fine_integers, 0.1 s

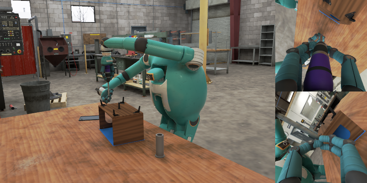R 398 -194 941, 17 99 0, 58 -10 -81, 0, tips 0 -4 129, 12 3 130, -12 4 130. L 404 -199 1077, -1 -4 -100, 95 30 -2, 20, tips 0 19 144, 12 -20 146, -12 -17 146. Base. Camera 1099 1338 1319, -51 -84 -20, -85 52 -3
39764,-19373,94109,-15616,-3654,-6278,0,0,-355,12888,1152,335,13047,-1151,353,13045,40386,-19894,107654,18494,25164,-562,2050,0,1927,14424,1151,-1956,14593,-1152,-1709,14563,0,0,0

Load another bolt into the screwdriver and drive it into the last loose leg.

39728,-19374,94143,-15625,-3658,-6282,28,0,-157,12690,1152,98,12949,-1151,103,12895,40390,-19907,107789,15390,27139,-548,550,0,-1002,12887,1151,555,13490,-1152,247,13701,-8,8,0
